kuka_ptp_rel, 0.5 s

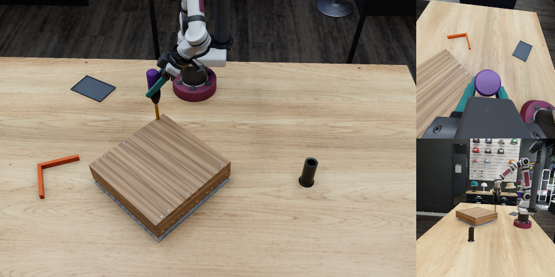R joints -9 4 130 -64 73 106, 269 -110 225, 0 -62 -78, -100 0 0, 36. Camera 1241 123 1080, -67 -4 -74, -5 100 -1

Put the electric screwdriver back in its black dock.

PTP_REL {A1 -0.06, A2 -1.76, A3 -1.43, A4 0.22, A5 2.85, A6 -3.43}
GRIP(0.9)
